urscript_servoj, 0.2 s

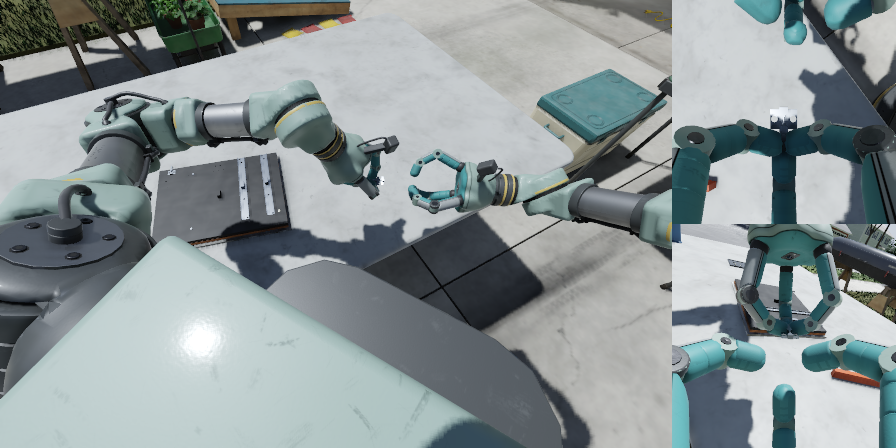R joints 84 16 -126 72 6 68 133, 471 93 924, -33 93 -12, 93 30 -21, 30, tips 0 -23 132, 20 11 132, -20 11 133. L joints 53 55 -60 133 -148 86 -83, 454 165 904, 41 -37 -83, -63 -77 3, 0, tips 0 8 133, 7 -5 132, -6 -3 132. Torso joints 355. Base. Head 30 59. Camera 86 36 1374, 45 26 -86, 50 -87 0
servoj([1.4611, 0.2792, -2.1984, 1.2483, 0.0963, 1.1843, 2.3188]) # right
rq_move(201) # right
set_thumb([0.000, -0.023, 0.132]) # right
set_index([0.020, 0.011, 0.132]) # right
set_middle([-0.020, 0.011, 0.133]) # right
servoj([0.9244, 0.9562, -1.0500, 2.3168, -2.5792, 1.5017, -1.4422]) # left
rq_move(255) # left
set_thumb([0.000, 0.008, 0.133]) # left
set_index([0.007, -0.005, 0.132]) # left
set_middle([-0.006, -0.003, 0.132]) # left
set_torso([0.355])
set_base([0.000, 0.000, 0.0000])
set_head([0.5230, 1.0213])

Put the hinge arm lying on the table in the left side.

servoj([1.5545, 0.3606, -2.2331, 1.3759, 0.0405, 1.1024, 2.2818]) # right
set_middle([-0.020, 0.012, 0.132]) # right
servoj([0.8775, 0.9892, -0.9835, 2.2990, -2.5290, 1.5125, -1.2972]) # left
rq_move(254) # left
set_thumb([0.000, 0.005, 0.130]) # left
set_index([0.003, 0.000, 0.129]) # left
set_head([0.5211, 1.0213])
